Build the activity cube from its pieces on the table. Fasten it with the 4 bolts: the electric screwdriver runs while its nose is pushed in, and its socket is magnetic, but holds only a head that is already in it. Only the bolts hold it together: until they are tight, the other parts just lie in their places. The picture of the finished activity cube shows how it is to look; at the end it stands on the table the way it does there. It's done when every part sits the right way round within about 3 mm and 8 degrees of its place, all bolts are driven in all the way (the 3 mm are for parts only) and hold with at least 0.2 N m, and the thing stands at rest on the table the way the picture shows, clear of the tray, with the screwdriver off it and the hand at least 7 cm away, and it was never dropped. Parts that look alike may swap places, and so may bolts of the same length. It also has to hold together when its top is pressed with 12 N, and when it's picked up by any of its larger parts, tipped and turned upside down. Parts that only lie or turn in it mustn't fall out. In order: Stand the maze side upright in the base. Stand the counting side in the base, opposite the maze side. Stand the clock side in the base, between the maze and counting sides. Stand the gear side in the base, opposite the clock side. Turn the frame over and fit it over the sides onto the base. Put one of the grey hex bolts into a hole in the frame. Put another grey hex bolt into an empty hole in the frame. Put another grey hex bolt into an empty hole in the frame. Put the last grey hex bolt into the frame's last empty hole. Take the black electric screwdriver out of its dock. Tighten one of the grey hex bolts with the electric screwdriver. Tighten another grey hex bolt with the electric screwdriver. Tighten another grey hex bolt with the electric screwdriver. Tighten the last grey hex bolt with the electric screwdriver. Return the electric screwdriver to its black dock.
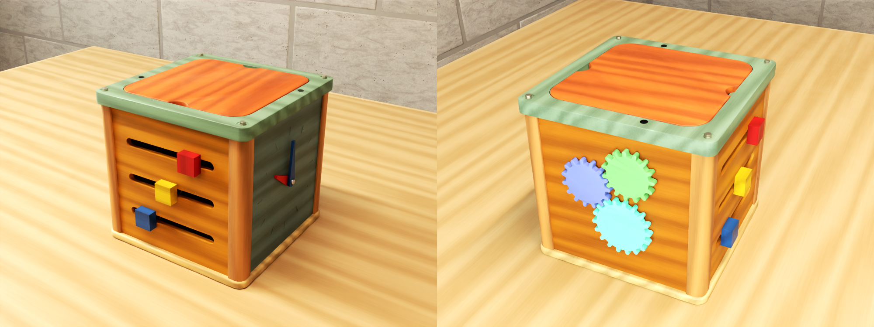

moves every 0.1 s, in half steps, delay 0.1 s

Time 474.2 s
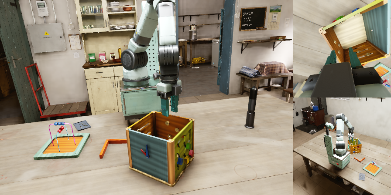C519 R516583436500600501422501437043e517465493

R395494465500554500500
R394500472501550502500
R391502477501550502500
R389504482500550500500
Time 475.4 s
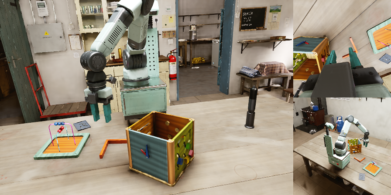C519 R448583430502600501408501539043e494472473

R391510540498546501500
R395510545500546500500
R403510548500546500500
R401510553501546502500e445520481
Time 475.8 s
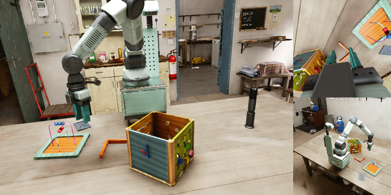C519 R427586438502600501425501566043e483475468

R404512561500548500500
R409512563500548500500
R412512570500550500500
R417512573501550502500e441524492
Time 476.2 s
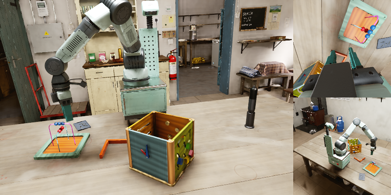C519 R407588450502600500452501588043e471479465

R422514575501552502500
R430518572500554500500
R447522560500548500500
R468524539500534500500
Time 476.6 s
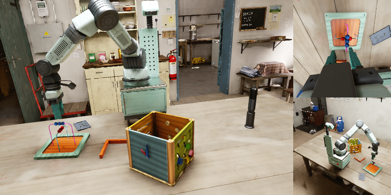C519 R391591465502600500489500599043e458483464

R486520519500520500500
hold
hold
hold
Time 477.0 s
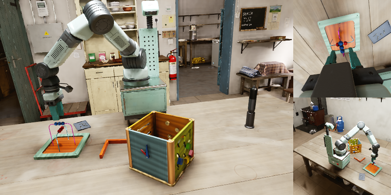C519 R389595469502600500501500600043e453487464

hold
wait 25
R500512500
R499528498
R497542499501500502500e488528486
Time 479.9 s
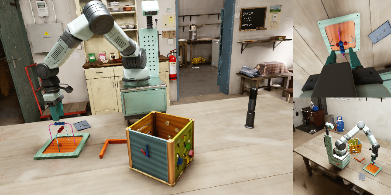C519 R389596469502600500501500600043e453487463

R497546497
R497542499
R498532501
R501518502
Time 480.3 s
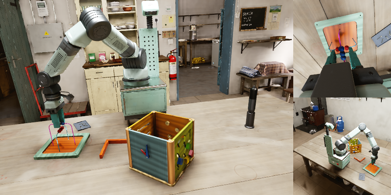C519 R388605469501600500501500600043e450493461

hold
R500502500
R500500500500500500460
R500500500500500500460
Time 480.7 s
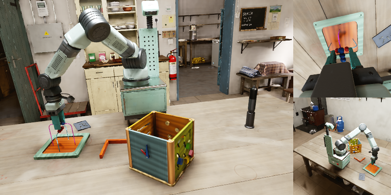C519 R388606469501600500501500600043e448494461

R500500500500500500461
hold
R500500500
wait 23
R500490500
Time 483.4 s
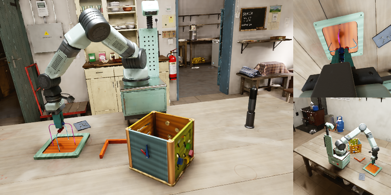C519 R388606469501600500501500600017e448494461

R501468497500498500500
R503438492500490500500
R508412484498480501500e542452518
R517404472498472501500
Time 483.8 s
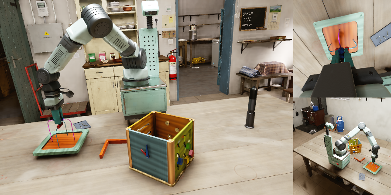C519 R389598468501600500496500600017e451490462

R531408459500466500500
R542418450500460500500
R552426447500456500500
R559434444500454500500
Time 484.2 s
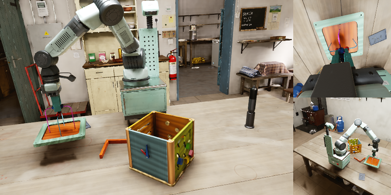C519 R396580459501600500470500595017e463479467

R565442441500456500500
R572446438499454498500
R577450441499452498500
R583456443500452500500e554474528
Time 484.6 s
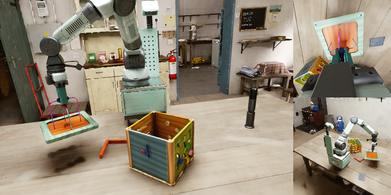C519 R410568447501600501440500580017e475471472

R586460446500454500500
R591464448500454500500
R594466451497454499500
R598468454497452499500
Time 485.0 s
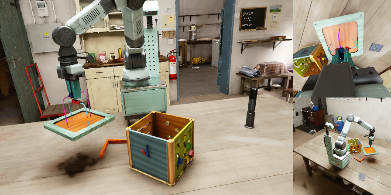C519 R428560436500600501417500555017e485466479

R596468461500452500500e538484530
R600470464500452500500
R598474471500452500500
R602478476500452500500
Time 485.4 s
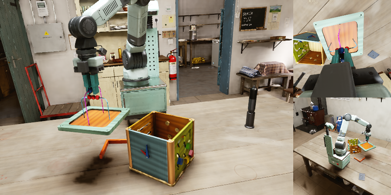C519 R448554428500600501403500524017e493462486

R606480480499450498500
R605482488499450498500
R605484492500450500500e523490530
R604488496500450500500
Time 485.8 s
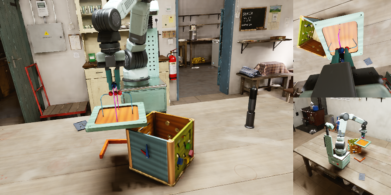C519 R470550425500600501401500487017e498458493

R608490501499448498500
R609492508499446498500
R607494515500444500500
R603502519500440500500
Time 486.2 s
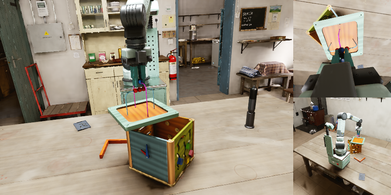C519 R492549426500600501413500450017e502457499

R593512521500440500500e519500516
R573522520502448499500
R544530512502464499500
R517526504500484500500
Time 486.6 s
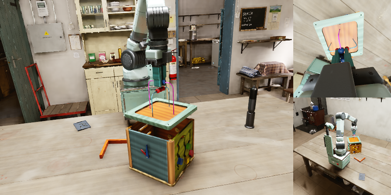C519 R510552430500600501440501420017e505456503

R504514500
hold
R498498501500500500500
hold
R500498500
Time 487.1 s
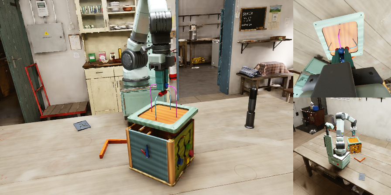C519 R511555430499600501443500418017e506457502

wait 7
R500508500
R500524500
R500528500
R501522502
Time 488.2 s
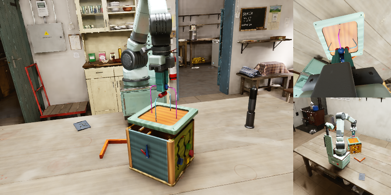C519 R511557430500600501443500418017e507457501

R501510502
R499504503
hold
hold
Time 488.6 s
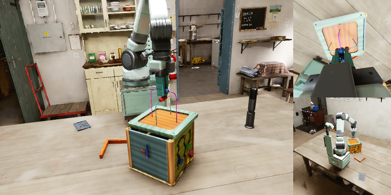C519 R511560431499600501443500418017e508458500

hold
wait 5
R500498500500500500525
R500500500
hold
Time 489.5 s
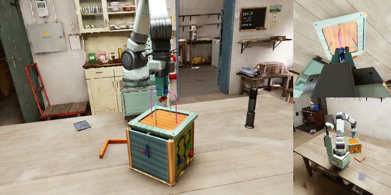C519 R511560430499600501443500418027e508458500

hold
hold
R500490500501496502500
R502474499499492503500
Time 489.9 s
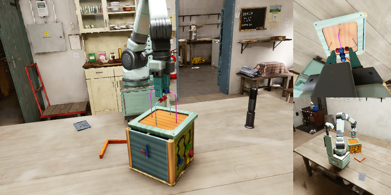C519 R511560431499600501443500418042e508458500

R503458501496486506500
R503450503493478509492
R505440507492464516500
R508434510490450523500
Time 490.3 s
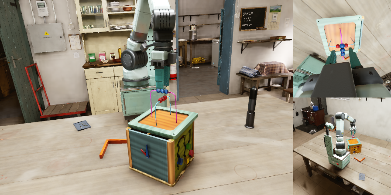C519 R511551431494600497454495411042e506456504

R512434514489440531500
R516444517490436534500
R516456519493436535500
R515466522494436539500
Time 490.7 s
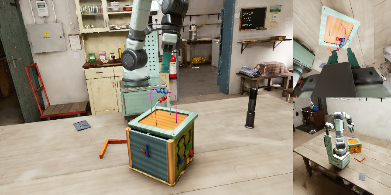C519 R514539434477596483498482402034e501452514

R516474524497438540500
R520480522498440542500
R519488525498442544500
R518494527502442547500
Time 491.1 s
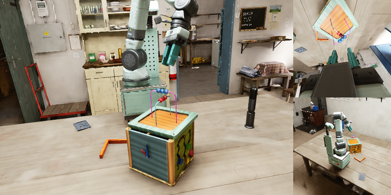C519 R517533438461586467546487412034e499450520

R517502526502446549500
R517508526504448552500
R516514528507450553500
R516518528507450555500e527508498
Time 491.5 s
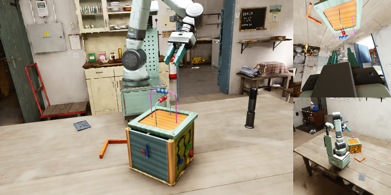C519 R521534444449570451577512437034e501450523

R515526526509456555500
R515532526509458559500
R515540526510460561500
R512548523510464561500
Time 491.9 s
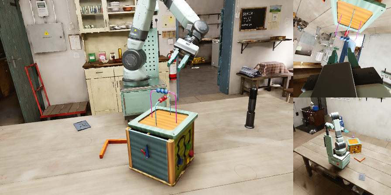C519 R524539449442551436580548465034e509452522

R512556523510468563500
R511562521511470565500
R508572520510474563500
R507588523511478565500
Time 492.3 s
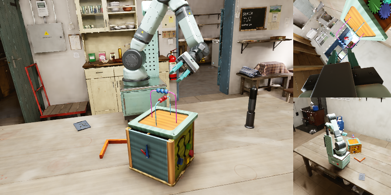C519 R527551454440529426556582486034e527461521

R508594519509482559500
R506598515507486555500
R502598510506490547500
R496594506505494539500
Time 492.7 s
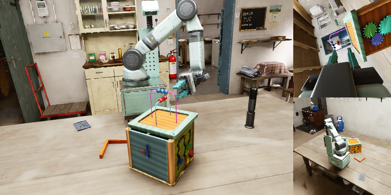C519 R528571457441508419518598496034e552483520

R493580499504496526500
R493556492502498516500
R495532493503498507500
R498514496
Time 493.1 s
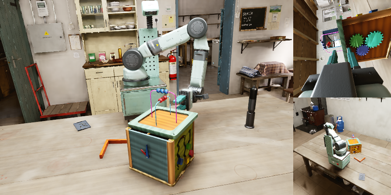C519 R527586457443499418500600498034e564504517

hold
hold
hold
hold
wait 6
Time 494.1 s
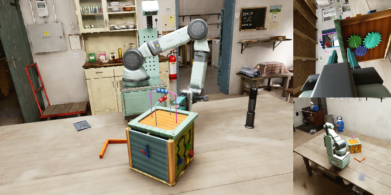C519 R527586457443499418500600499034e564506517

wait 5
R497500497
R487500484
R475500471
R473500466
R477500470499500498500
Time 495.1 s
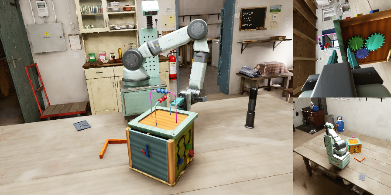C519 R524586453443499418500600499034e564506515

R487500484
hold
hold
R500500500500500500466
hold
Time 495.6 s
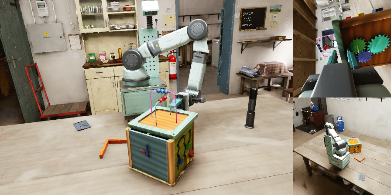C519 R521586450443499418501600499034e564507512

hold
hold
hold
hold
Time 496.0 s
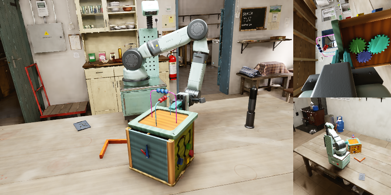C519 R521587450443500418500600499014e564507512

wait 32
R500498500
R500478500
R499454498497500497500
R499428498484500481500
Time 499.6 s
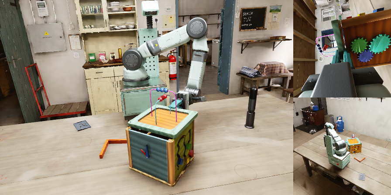C519 R521584450443501418501600500014e563505512

R498414496469502461500
R500410496457502442500
R500420494451502433500
R500434494449500432500
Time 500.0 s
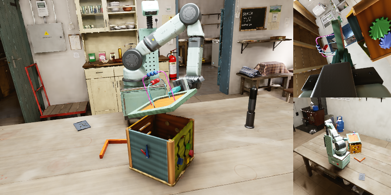C519 R521567449443501418533592478014e555488516

R499446492448502430500
R501460491449502428500e478468520
R502468488449502428500
R503474490447502429500
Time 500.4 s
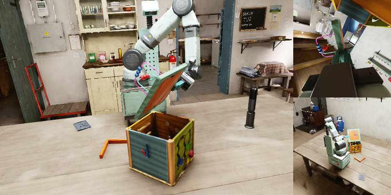C519 R521557447443503418572550452014e548478520

R503478490447504429500
R503480490446504427500
R504482488446504427500
R502486488447504429500
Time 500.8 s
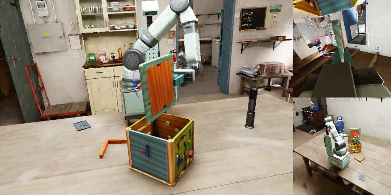C519 R521552445442503418581487442014e545475522

R503488490450504430500
R503488490448504426500
R503488490446504427500
R501492491447504429500e502500510
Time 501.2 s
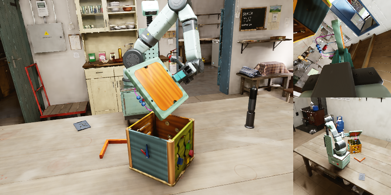C519 R522550443442505419556430455014e543473522

R501498491447506429500
R499520492451506432500
R500546494459504441500
R498570496472502462500
